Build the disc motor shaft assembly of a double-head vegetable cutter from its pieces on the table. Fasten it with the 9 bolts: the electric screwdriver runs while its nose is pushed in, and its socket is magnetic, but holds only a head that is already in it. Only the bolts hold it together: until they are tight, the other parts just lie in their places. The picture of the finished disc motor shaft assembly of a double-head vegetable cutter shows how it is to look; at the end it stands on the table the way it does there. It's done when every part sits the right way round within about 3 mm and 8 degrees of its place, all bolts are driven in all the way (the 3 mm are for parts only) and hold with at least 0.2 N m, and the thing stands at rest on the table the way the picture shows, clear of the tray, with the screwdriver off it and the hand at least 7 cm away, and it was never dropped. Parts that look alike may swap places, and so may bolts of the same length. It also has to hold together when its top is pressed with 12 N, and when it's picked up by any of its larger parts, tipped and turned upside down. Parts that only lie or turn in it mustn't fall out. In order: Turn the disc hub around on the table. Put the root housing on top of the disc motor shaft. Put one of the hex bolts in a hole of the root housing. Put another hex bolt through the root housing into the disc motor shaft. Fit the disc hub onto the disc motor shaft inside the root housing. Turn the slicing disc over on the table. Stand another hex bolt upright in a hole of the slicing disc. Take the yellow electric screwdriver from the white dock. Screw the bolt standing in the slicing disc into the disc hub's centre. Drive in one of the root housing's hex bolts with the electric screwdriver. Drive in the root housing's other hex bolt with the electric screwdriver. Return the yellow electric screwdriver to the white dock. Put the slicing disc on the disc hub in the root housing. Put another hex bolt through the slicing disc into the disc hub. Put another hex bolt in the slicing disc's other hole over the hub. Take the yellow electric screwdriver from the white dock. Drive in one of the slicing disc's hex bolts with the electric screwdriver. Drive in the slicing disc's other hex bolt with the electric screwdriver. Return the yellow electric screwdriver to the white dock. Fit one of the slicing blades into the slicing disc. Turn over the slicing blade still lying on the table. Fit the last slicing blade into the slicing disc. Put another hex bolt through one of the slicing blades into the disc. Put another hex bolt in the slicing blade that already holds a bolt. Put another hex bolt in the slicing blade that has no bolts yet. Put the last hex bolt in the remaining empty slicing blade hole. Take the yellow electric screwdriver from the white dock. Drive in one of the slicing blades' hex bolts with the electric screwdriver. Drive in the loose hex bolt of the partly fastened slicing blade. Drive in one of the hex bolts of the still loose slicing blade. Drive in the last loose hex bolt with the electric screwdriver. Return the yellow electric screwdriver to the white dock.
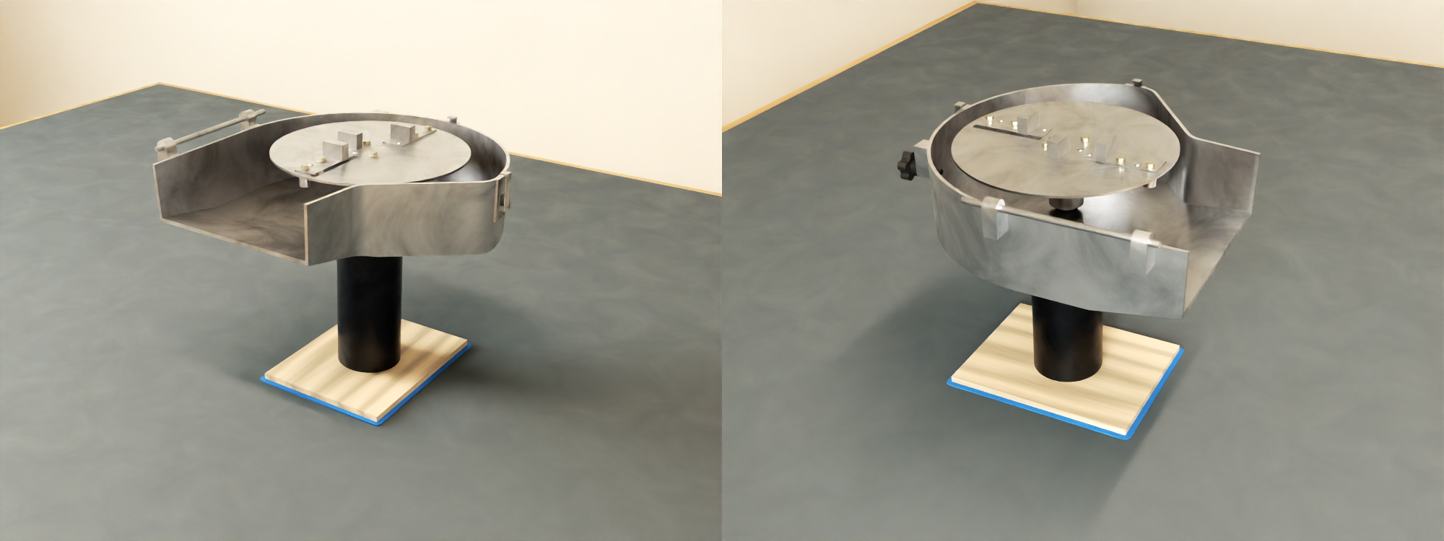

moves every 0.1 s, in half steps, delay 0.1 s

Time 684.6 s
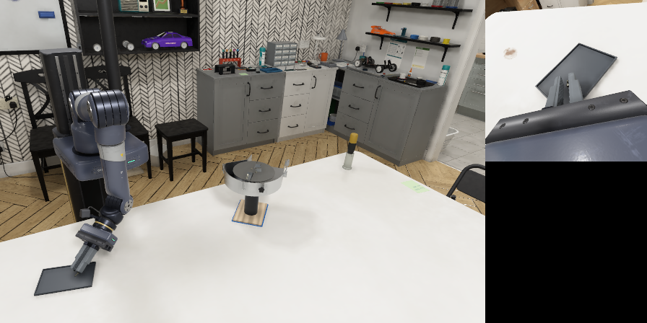C528 R384689424466550420408499539012e409576462

hold
R498500500
R498500500500500500497
R498500500500500500506
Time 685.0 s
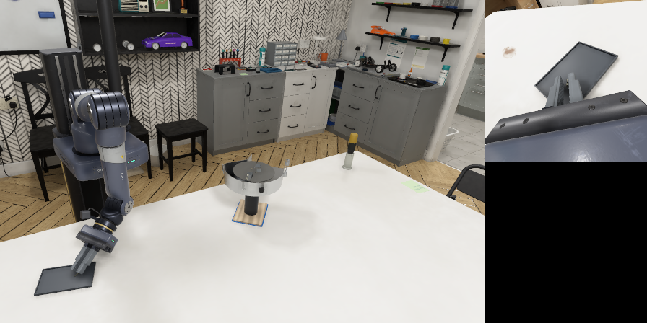C528 R384690424466550420408499539012e409577461

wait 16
R500500502
hold
R500502500
R498504500
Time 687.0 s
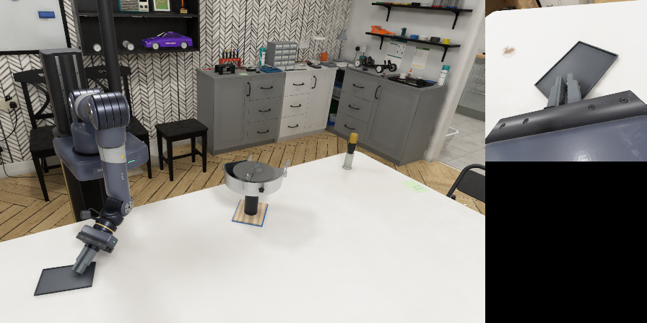C528 R384690424466550420408499539008e409577462

R498504500
R498502500
R498504502
R500504502
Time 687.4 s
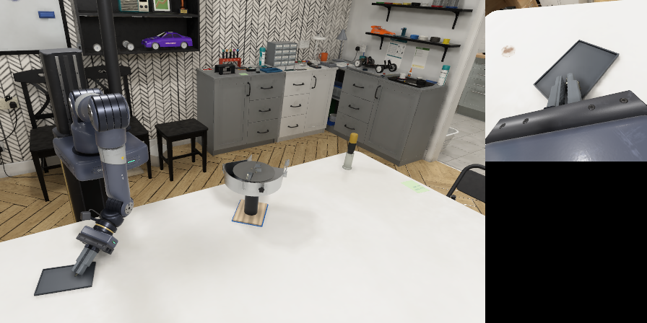C528 R384691424466550420408499539008e409578461

R498500500
R498500500
hold
hold
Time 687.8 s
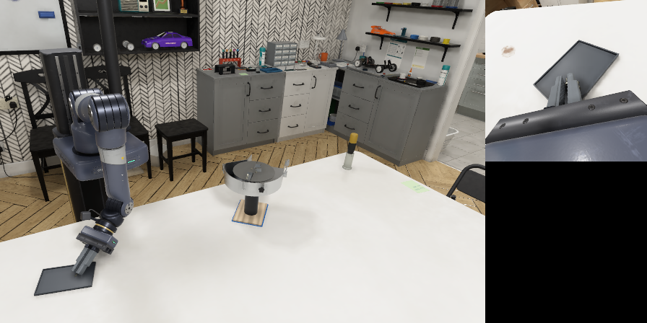C528 R384691424466550420408499539008e409578461

hold
hold
hold
R498498500500500500492
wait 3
